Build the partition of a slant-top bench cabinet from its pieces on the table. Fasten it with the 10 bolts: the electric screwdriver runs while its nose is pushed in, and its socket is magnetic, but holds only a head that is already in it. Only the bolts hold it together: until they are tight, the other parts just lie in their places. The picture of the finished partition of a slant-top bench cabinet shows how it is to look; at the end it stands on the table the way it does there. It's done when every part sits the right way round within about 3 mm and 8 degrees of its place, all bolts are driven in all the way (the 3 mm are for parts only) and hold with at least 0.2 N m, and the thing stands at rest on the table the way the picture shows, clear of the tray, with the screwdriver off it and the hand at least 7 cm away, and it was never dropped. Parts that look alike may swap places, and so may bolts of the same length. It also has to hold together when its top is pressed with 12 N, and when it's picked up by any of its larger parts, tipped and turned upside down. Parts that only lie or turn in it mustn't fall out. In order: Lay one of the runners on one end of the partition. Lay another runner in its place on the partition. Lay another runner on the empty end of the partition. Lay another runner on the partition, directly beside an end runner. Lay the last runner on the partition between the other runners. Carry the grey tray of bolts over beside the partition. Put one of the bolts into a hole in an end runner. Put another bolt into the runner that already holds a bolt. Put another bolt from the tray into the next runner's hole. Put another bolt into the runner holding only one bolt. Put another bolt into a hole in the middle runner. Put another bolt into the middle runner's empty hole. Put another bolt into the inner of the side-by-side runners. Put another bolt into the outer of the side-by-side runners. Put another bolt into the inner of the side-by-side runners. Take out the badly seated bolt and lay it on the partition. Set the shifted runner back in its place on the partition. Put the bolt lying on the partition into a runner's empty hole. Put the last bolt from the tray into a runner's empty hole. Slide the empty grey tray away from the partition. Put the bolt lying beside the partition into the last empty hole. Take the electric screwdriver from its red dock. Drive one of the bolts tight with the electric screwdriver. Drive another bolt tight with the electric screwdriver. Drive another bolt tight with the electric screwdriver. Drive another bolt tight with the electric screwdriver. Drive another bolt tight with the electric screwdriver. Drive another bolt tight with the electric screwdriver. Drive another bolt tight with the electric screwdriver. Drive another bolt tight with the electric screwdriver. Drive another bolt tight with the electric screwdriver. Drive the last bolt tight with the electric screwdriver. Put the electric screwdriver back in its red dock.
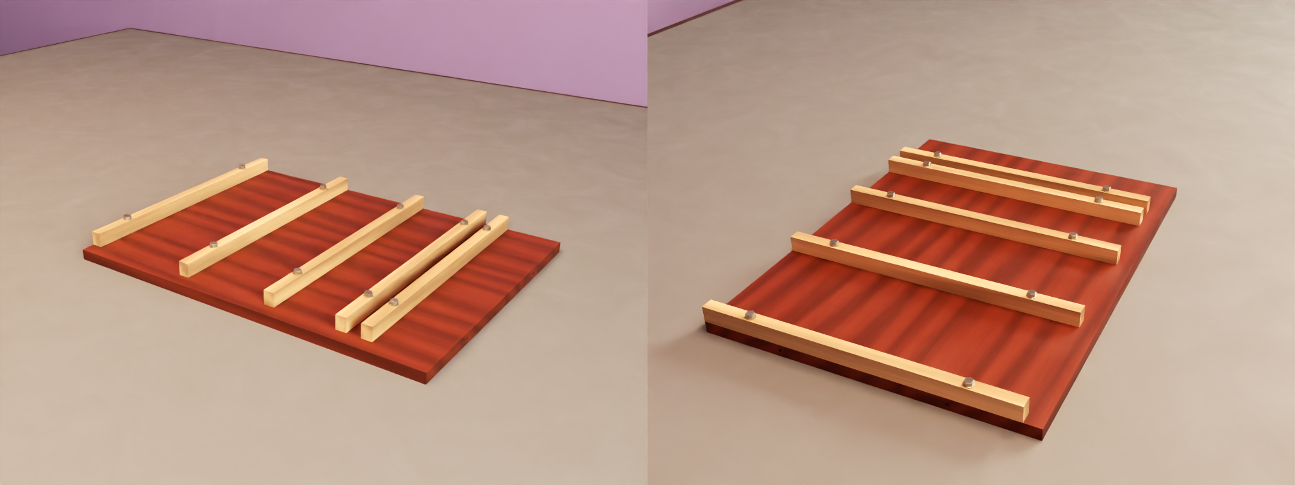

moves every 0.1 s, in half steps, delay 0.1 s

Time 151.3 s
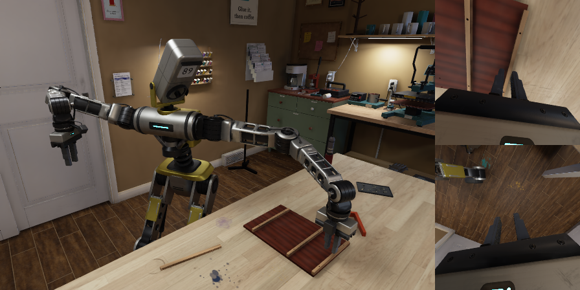C521 R362607482500600500489500401027e326557544 L591657425501600501562500422015e566586491

L414458509
L405460514
L400464516
L400466516
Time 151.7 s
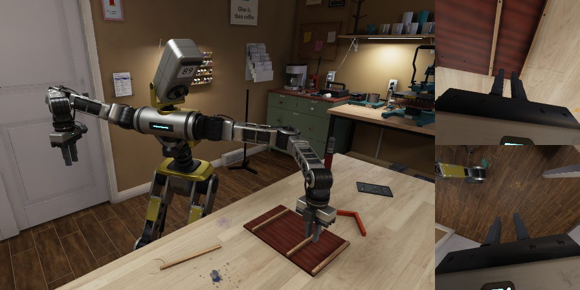C521 R362607482500600500489500401027e326557544 L573647427502600500562499422015e569588499

L399466515
L399466509500500503500
L398468506
L397466508
